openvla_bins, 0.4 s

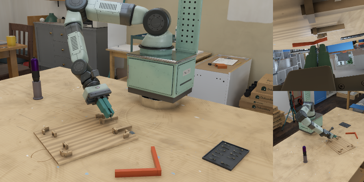R -102 83 1028, 53 74 -41, 76 -20 62, 6. Camera 485, 2 -95 -33

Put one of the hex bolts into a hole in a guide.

126 130 129 127 128 127 0
